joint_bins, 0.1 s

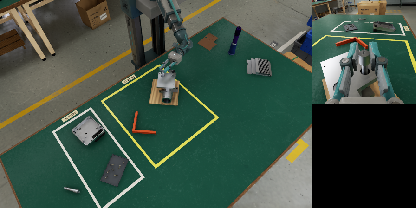R joints 17 69 36 33 -101 -62 -66, 572 -366 168, 22 -97 -1, -98 -22 0, 19. Torso joints 635. Base. Camera 1279 -927 1185, -45 31 -84, 62 78 -5

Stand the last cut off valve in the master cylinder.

128 127 128 128 128 128 129 0 128 128 128 128
